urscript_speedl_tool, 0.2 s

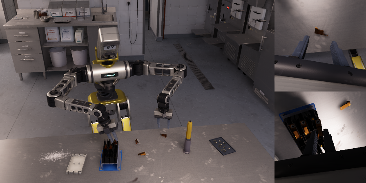R -134 973 1166, 35 94 -4, 94 -35 1, 17. L 172 1019 1355, 5 100 -2, -96 6 26, 52. Base. Camera 1864, 0 49 87, 100 0 0

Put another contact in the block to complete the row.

speedl(in_tool([0.001, -0.008, 0.022, 0.00, 0.00, 0.00]), a=5) # right
rq_move(232) # right
speedl(in_tool([0.000, 0.000, 0.000, 0.00, 0.00, 0.00]), a=5) # left
rq_move(134) # left
set_base([0.000, 0.000, 0.00])
